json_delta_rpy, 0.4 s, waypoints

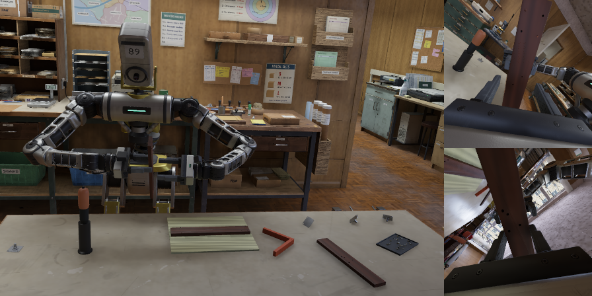R 416 82 1019, 1 100 0, -86 1 50, 48. L 402 125 996, 0 -100 0, -86 0 50, 71. Base. Camera 1884 205 1515, -96 9 -28, 8 100 6

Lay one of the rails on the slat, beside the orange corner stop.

{"right": {"position": {"x": -0.1, "y": 0.0, "z": 0.2}, "grip": 0.34}, "left": {"position": {"x": -1.0, "y": -26.6, "z": -1.0}, "rotation": {"roll": 0.0, "pitch": 0.1, "yaw": -0.5}}, "base": {"forward": -0.1, "left": 0.0, "turn_left": 0.0}}
